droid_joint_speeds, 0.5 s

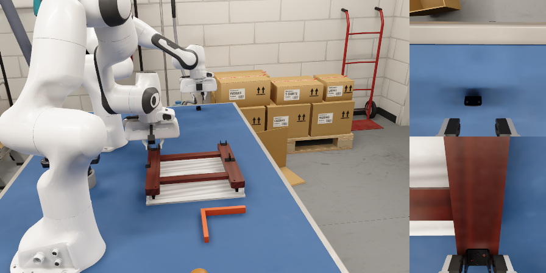R joints 65 23 3 132 -3 25 -199, 254 127 72, 0 1 -100, -100 1 0, 31. L joints -96 57 56 106 -46 56 -109, 492 775 59, 0 -21 -98, 100 0 0, 37. Camera 319 -1138 618, 9 92 -38, 99 -11 -3

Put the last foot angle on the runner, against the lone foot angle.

[0.00, 0.00, 0.00, 0.00, 0.00, 0.00, 0.00, 0.61, 0.00, 0.01, -0.03, 0.03, -0.02, -0.05, 0.02, 0.54]
